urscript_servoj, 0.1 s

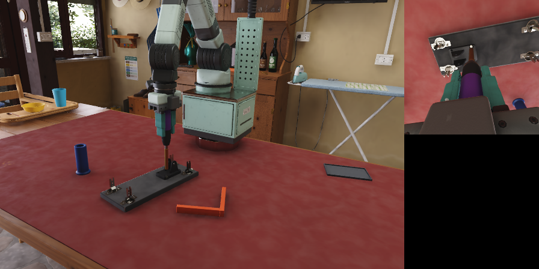R joints -2 33 8 116 -9 31 -64, 424 35 945, -1 0 -100, 99 -17 -1, 30. Camera 1125 572 1240, -82 -47 -33, -51 86 2
servoj([-0.0399, 0.5795, 0.1419, 2.0226, -0.1522, 0.5498, -1.1158])
rq_move(174)

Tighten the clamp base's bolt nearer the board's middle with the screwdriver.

servoj([-0.0375, 0.5951, 0.1419, 2.0108, -0.1530, 0.5577, -1.1188])
rq_move(254)
